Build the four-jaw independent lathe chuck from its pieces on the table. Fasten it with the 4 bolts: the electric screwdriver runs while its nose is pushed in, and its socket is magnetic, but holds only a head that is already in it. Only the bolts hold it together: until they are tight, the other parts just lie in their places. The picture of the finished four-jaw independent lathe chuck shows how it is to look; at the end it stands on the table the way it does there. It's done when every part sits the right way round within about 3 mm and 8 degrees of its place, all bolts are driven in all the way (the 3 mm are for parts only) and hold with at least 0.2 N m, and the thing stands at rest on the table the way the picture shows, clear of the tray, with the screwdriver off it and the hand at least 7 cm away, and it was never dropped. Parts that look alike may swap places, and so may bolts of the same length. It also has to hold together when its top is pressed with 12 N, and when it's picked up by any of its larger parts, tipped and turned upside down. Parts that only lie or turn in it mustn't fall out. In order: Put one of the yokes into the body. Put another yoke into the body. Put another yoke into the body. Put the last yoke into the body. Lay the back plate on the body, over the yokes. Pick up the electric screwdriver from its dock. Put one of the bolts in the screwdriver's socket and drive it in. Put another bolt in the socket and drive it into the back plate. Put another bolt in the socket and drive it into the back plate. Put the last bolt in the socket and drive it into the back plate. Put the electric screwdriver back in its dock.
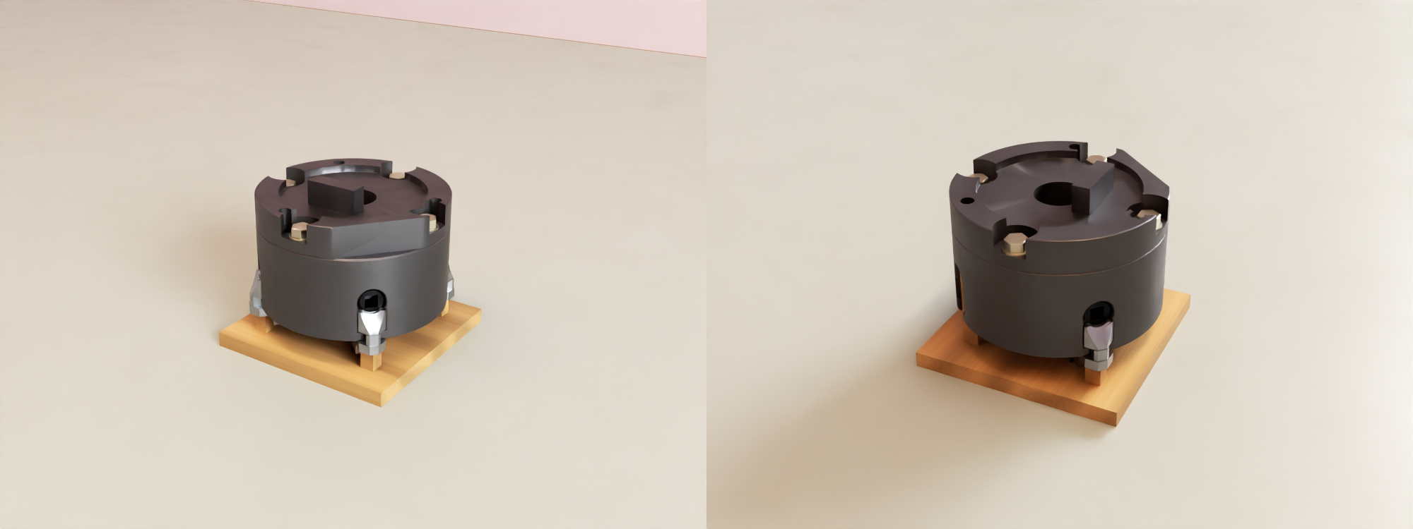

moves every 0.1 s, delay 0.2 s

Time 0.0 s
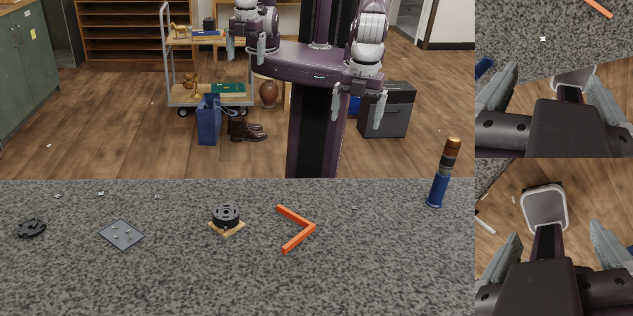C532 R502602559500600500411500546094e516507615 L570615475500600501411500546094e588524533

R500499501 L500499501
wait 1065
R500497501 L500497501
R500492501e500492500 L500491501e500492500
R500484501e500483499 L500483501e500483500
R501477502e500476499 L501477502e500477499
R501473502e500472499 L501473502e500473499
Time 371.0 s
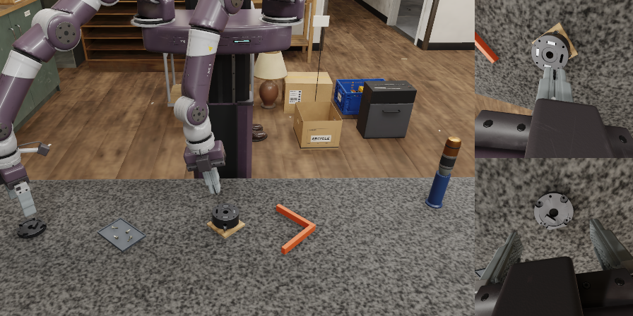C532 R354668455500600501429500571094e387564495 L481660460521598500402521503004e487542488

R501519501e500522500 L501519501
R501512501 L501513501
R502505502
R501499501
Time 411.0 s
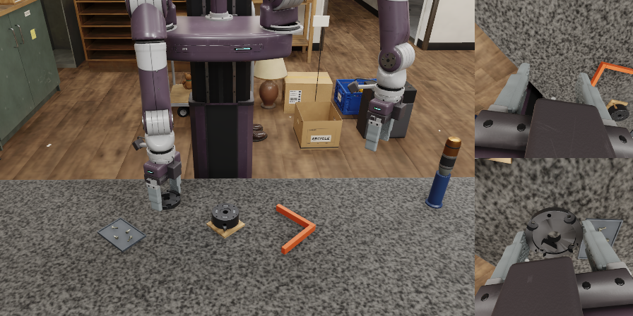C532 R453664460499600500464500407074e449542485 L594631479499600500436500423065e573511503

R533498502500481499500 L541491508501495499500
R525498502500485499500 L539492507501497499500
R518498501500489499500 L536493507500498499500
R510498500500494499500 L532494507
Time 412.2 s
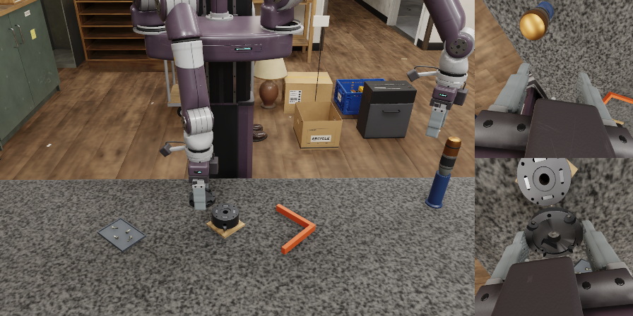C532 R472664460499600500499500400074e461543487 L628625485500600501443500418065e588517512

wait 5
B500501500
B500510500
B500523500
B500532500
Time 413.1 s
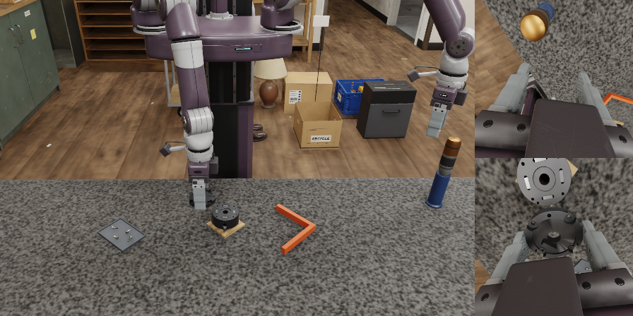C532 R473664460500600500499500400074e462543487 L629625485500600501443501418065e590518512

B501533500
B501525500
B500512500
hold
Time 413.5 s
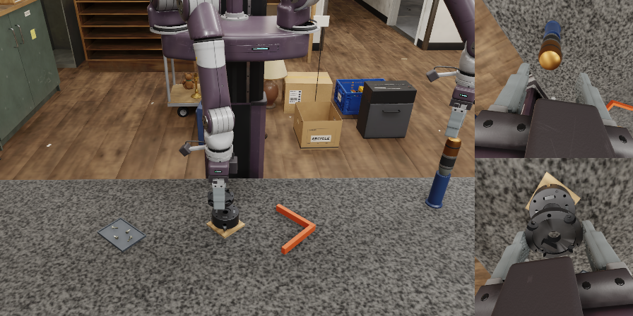C532 R488664461498600500499500400074e475543487 L645626485499600501443500418065e603518513

hold
hold
hold
hold
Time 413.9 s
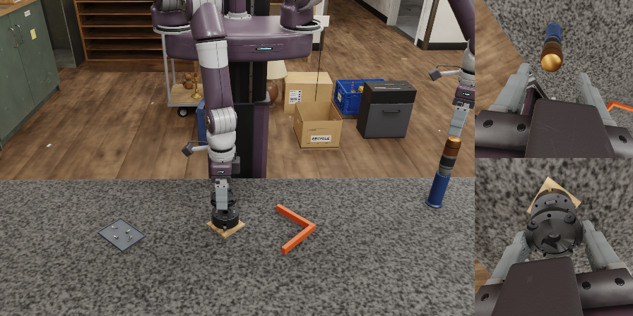C532 R485664461500600500499500400074e475543487 L641624485500600501443501418065e603517513

L502500501
hold
hold
hold
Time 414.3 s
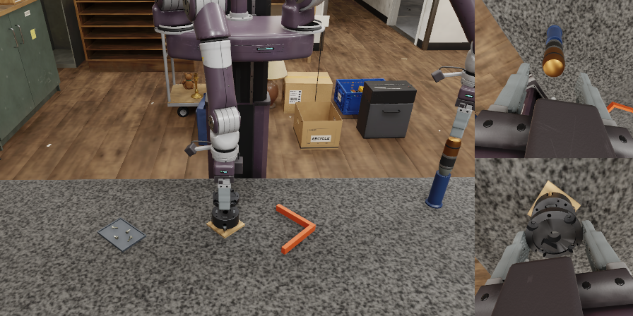C532 R487664461499600500499500400074e476543487 L644625485499600501443500418065e603517513

hold
hold
hold
hold
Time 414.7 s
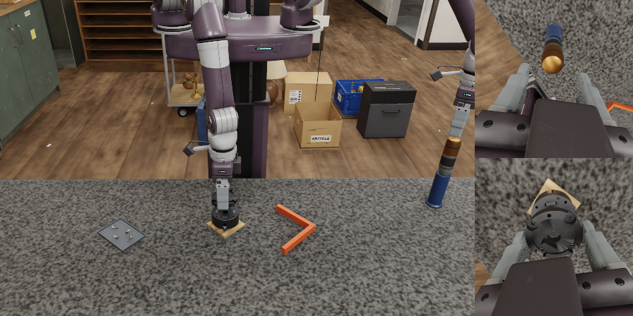C532 R487664461499600500499500400074e476543487 L643625485500600501443500418065e603517513

hold
hold
hold
hold
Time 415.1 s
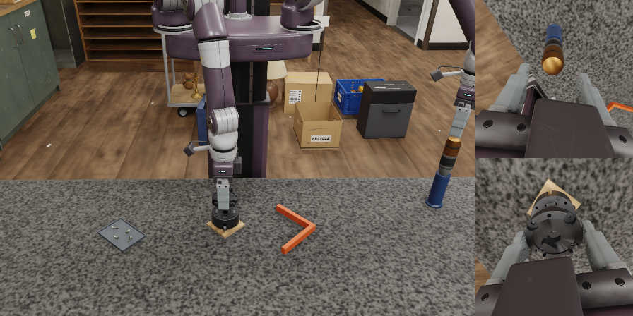C532 R487664461499600500499500400074e476543487 L643625485500600501443500418065e603517513

hold
hold
hold
hold
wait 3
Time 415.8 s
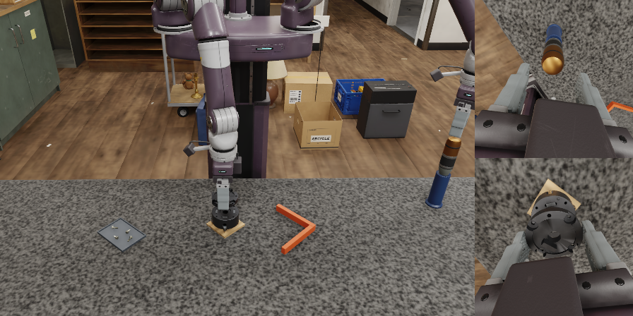C532 R487664461499600500499500400074e476543487 L643625485500600501443500418065e603517513

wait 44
R499502501
R500505501500501500500
R500508502
R499510501
R499511501
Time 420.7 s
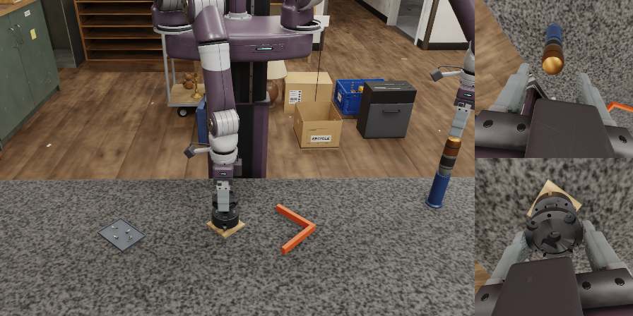C532 R487666461499600500498500400074e476545487 L643625485500600501443500418065e603517513

R499510501
R499508501
R499506501
R500503500
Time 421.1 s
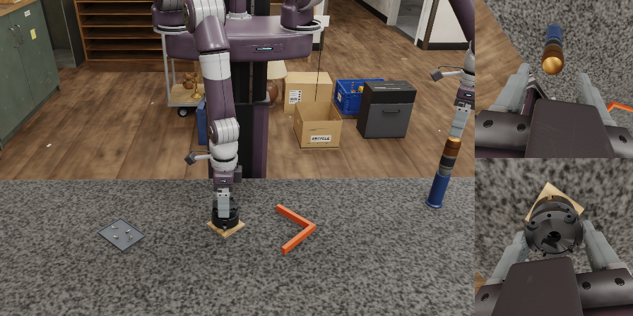C532 R487672461499600501498501400074e476551487 L643625485500600501443500418065e603517513

R499502501
hold
R498499500
R499499500
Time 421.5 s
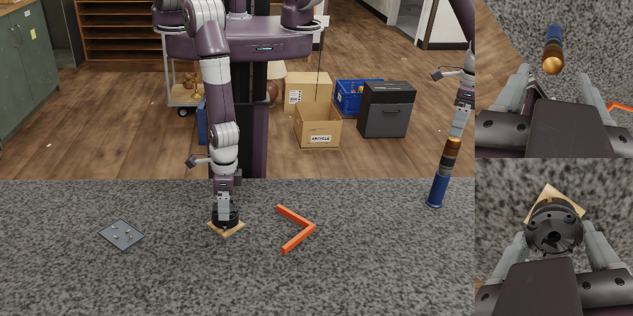C532 R487673461499600500498500400074e476552487 L643625485500600501443500418065e603517513

R501499500
R501499502
R500499503
R498499503
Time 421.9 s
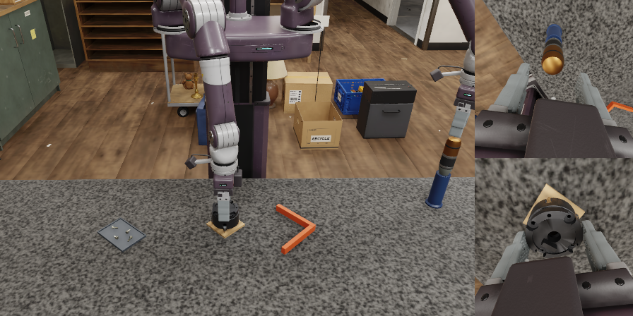C532 R487673460499600500498500400074e476552487 L643625485500600501443500418065e603517513

R497499502
R497499501
R498499499
R499500499
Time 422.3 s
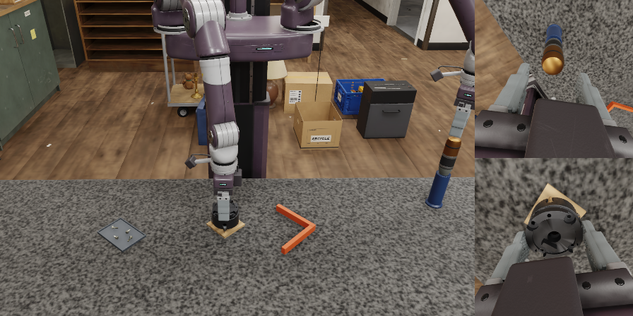C532 R487673461499600500498500400074e476552487 L643625485500600501443500418065e603517513

R500500501
hold
R500501501
hold
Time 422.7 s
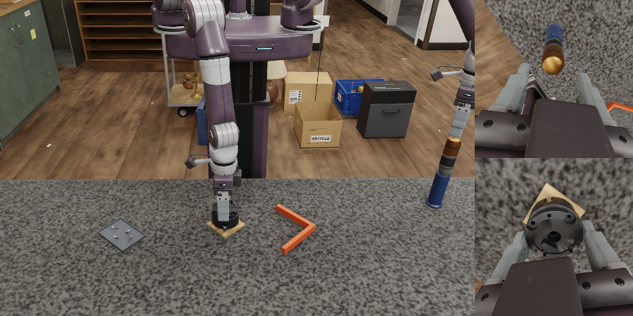C532 R487673461499600500498500400074e476552487 L643625485500600501443500418065e603517513

hold
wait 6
R500499501
R501498501
R501498500
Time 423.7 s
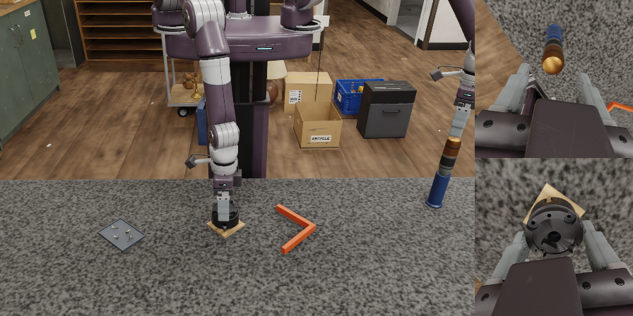C532 R487673461499600500498500400074e476552487 L643625485500600501443500418065e603517513

R500499499
R500499500
R501499501
R500499502
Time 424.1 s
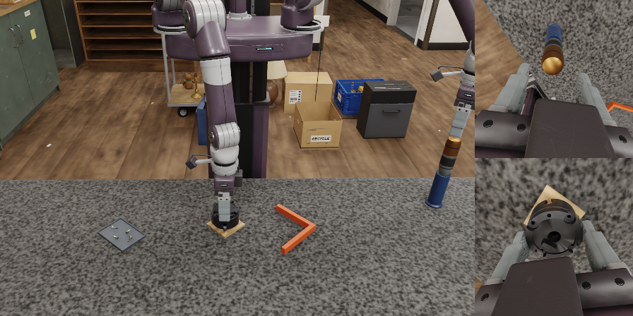C532 R487674460499600501498501400074e476553487 L643625485500600501443500418065e603517513

R499499502
R498499502
R497499501
R498499500
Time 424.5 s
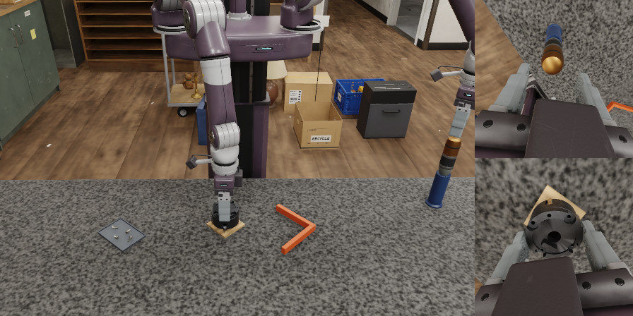C532 R487674461499600500498500400074e476553487 L643625485500600501443500418065e603517513

R499499499
R499499500
hold
R499499501
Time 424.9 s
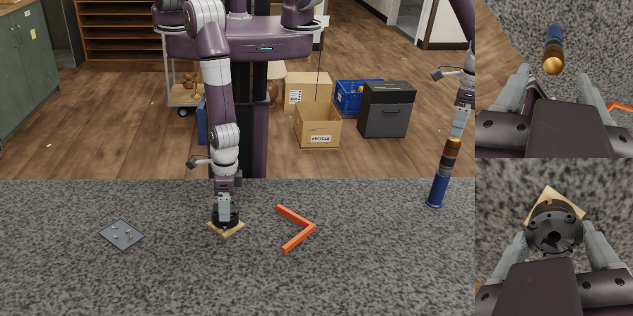C532 R487674461499600501498501400074e476553487 L643625485500600501443500418065e603517513

R499500501
hold
hold
hold
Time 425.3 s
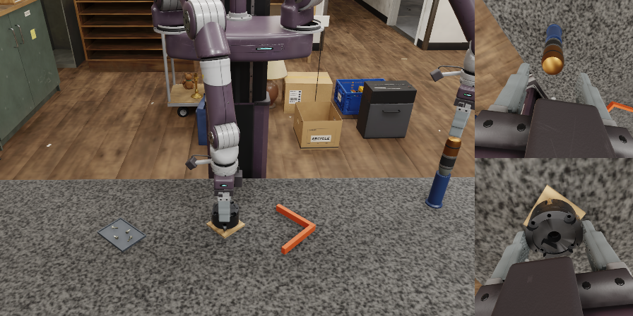C532 R487674461499600500498500400074e476553487 L643625485500600501443500418065e603517513

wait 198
R499500501500500500514
hold
hold
hold
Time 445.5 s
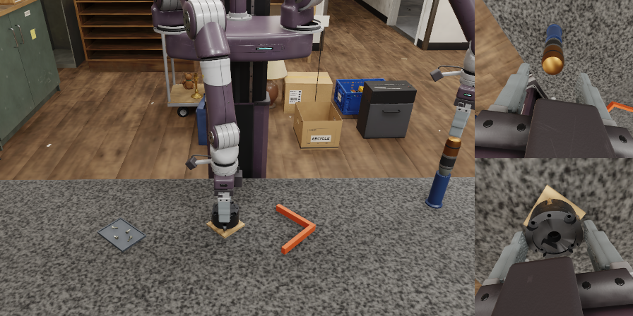C532 R487674461499600500498500400088e476553487 L643625485500600501443500418065e603517513

hold
R499496501
R499492501
R499488501
R497485500
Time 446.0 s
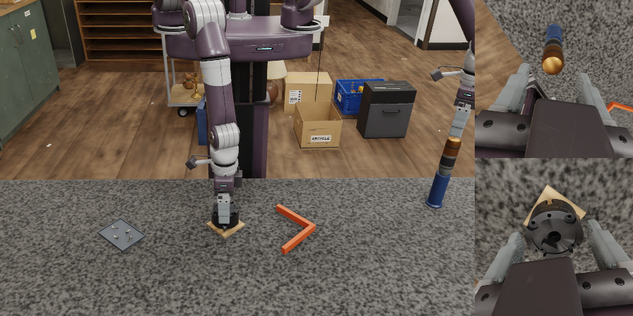C532 R487673461499600500498500400088e476552487 L643625485500600501443500418065e603517513

R492483499500502500500
R485484499500504500460
R478487498500506500460
R471490496500508500460
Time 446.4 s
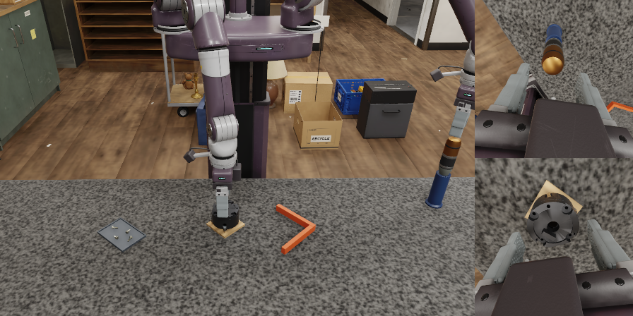C532 R485667460499600500496500400088e474545487 L643625485500600501443500418065e603517513

R463495495500510500500
R457499495501511500500
R453503494500512500500
R450505494500513500460
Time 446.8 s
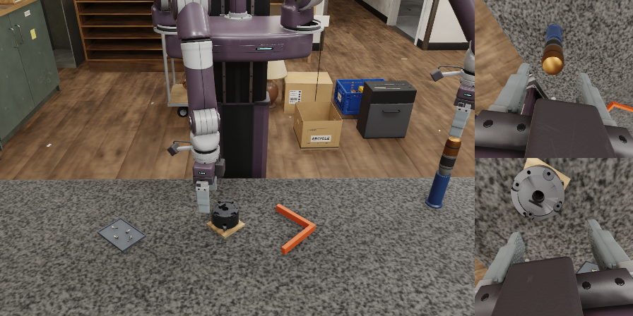C532 R471664458500600500483500401087e463542484 L643625485500600501443500418065e603517513

R450505494500513501478
R450505493500513501500
R450505493500513501500
R450505493499513501500
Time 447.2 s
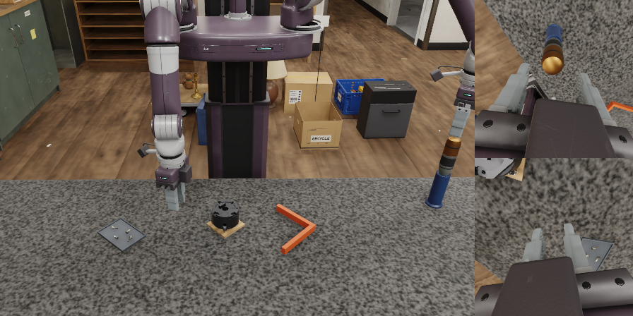C532 R450666455500600501464501407026e447545482 L643625485500600501443500418065e603517513

R450504493499513501500
R452504494500513500500
R457507494500511501500
R463511495500509501500
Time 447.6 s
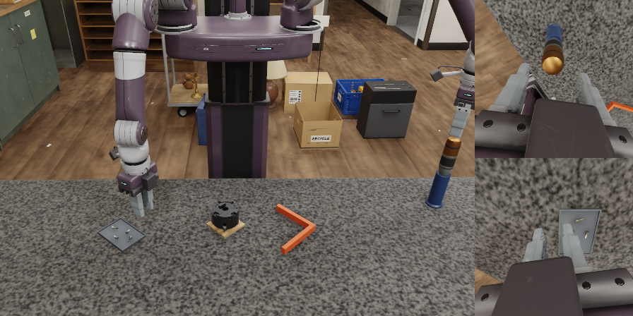C532 R429668451501600500447500415026e433549482 L643625485500600501443500418065e604518513

R471513496500508501500
R478514497499506501500
R486515499499503501500
R493514500500502500500
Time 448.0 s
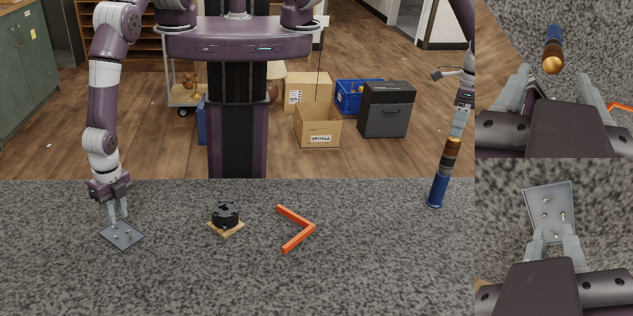C532 R414673449501600501436501424026e425557483 L643625485500600501443500418065e604518513

R497511500
R499508501
R500505501
hold
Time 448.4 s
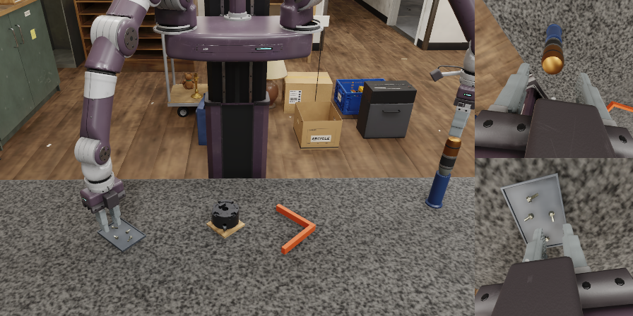C532 R412679449501600501434501425026e424563484 L643625485500600501443500418065e604518513

hold
hold
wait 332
R499500501499500500483 L499500501500500500492
R499501501 L500502501
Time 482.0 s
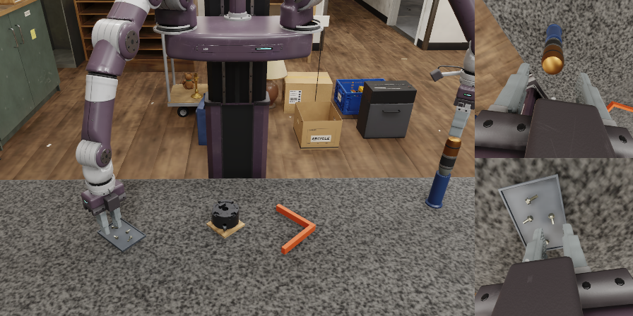C532 R412680449500600501434501425026e424564484 L643625485500600501443500418065e604518513

R500503501 L500504502
R500506500 L500510502
R500508500 L500516501
R500509501500501501500 L501522501
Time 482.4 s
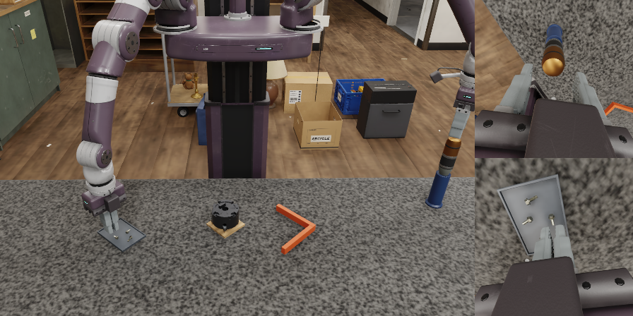C532 R412682449500600500434500425007e424566484 L643628486500600501443500418057e604520512

R500508501 L501526501
R500507501 L499528502
R500505501 L499528501
R499503501 L499525501
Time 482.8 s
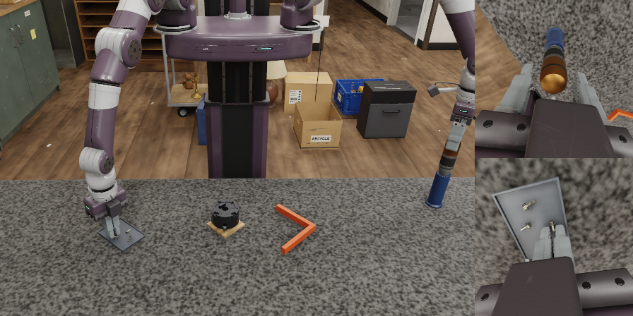C532 R412685448500600500433500426007e425570485 L644639486499600501443500418057e607529511

R499501501 L499520501
L499514501
L499508501
L499503501
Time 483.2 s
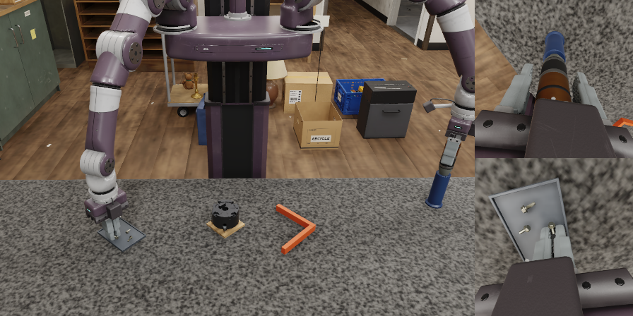C532 R412686449500600500433500426007e425571485 L644649486499600501443500418057e608537510

hold
hold
R499499500500500499493 L499499501500500500460
L499499501500500500460
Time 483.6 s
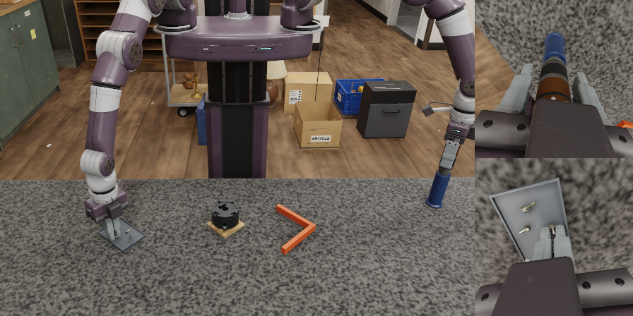C532 R412686449499600500433500426007e425571485 L644650486500600501443500418057e608538510

R500500501500500500500 L499499501500500500490
L500499501500500500490
L500499501500500500490
hold
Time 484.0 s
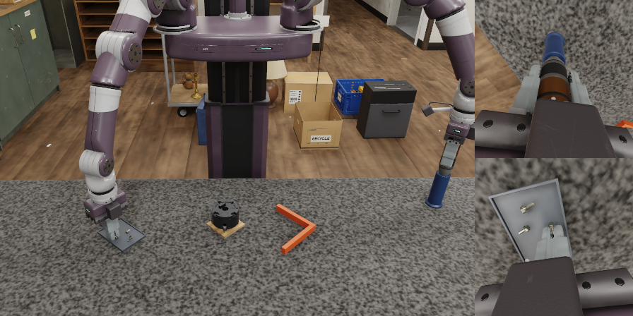C532 R412686448500600500433500426003e425571485 L644650486499600501443500418038e608538510

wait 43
R499498501 L500497501
R499496501 L499494501
R499493501 L499488501
R498489502 L499483502
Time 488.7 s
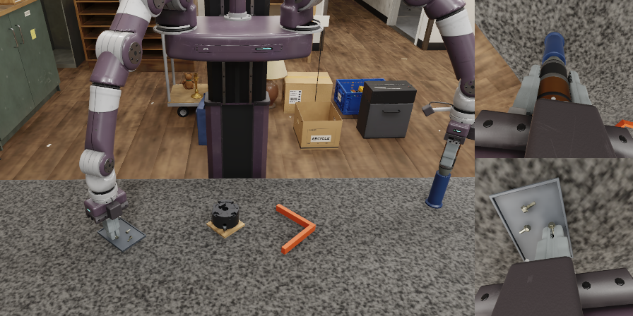C532 R412686449500600500433500426003e425570485 L644649486499600501443500418038e608538510

R495487502499499502500 L498476502
R491486502497498505500 L498471501
R488485500494497507500 L499467500
R486485497491496508500 L499465501
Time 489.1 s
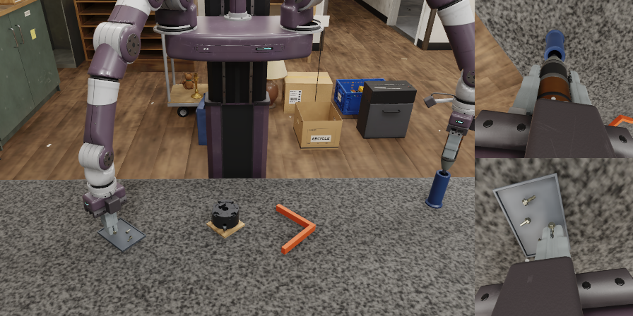C532 R410681449496600498434496425003e424564484 L644641486500600501443500418038e607530511

R492487493488494506500 L498464501
R500490488484492503500 L497464501
R504491486481490502500 L493466500500501500500
R505491487480490502500 L487471500500502500500
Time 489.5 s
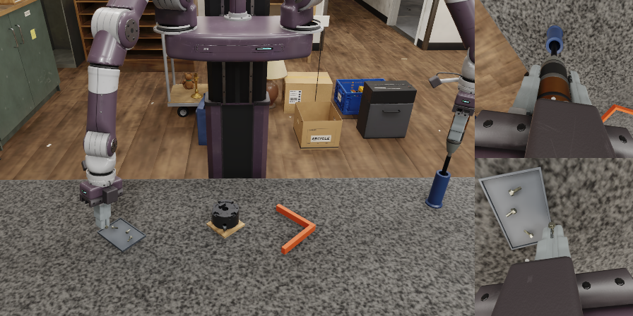C532 R407675445489597479442476422003e424557487 L643626486500600501443500418038e604518513

R511492488479491499500 L479477501500503500500
R521493488479490494500 L471482501500504500500
R533492492481488489500 L463487500500505500500
R543492498483487483500 L457492500500506501500
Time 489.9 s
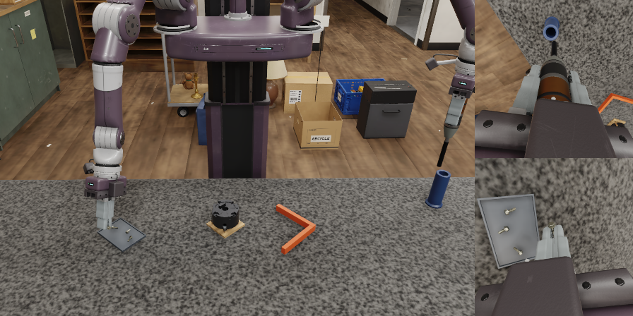C532 R413672440496586450453454425003e424556490 L635616485500600500440500420038e597507514

R551492506486486478500 L453496500500506501500
R556491514489484475500 L450497500500507501500
R559490523493484472500 L449497501500507501500
R560491531496483470500 L449498501500507501500
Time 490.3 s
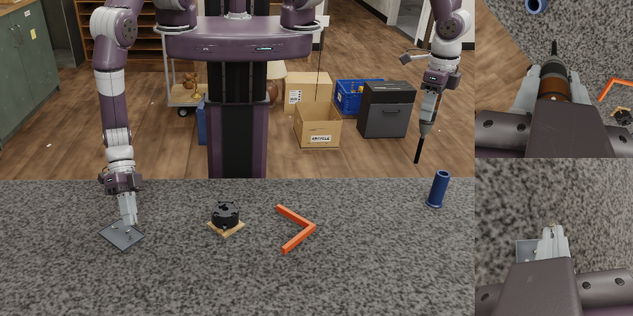C532 R435668441530570436454452426003e422560490 L615615485500600500432500426038e587499512

R557492540500482469500 L449499501500507501500
R553491548503482469500 L449498501500507500500
R546491551506482471500 L449498500500507500500
R538492551508483474500 L449498500500507501500
